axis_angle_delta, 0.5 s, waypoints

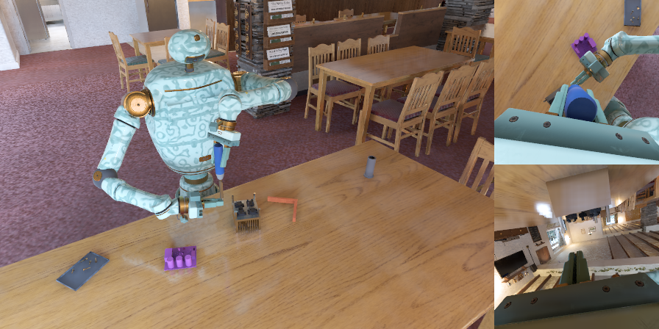R 465 -80 144, 26 96 -11, -97 26 0, 3. L 468 -74 321, 12 -32 -94, -94 -35 0, 32. Base. Camera 1409 -492 930, -74 42 -52, 50 86 -2

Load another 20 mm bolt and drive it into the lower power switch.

right position: -0.1 0.0 0.0; gripper: 0.0
left position: 0.0 0.1 -1.0; gripper: 0.0
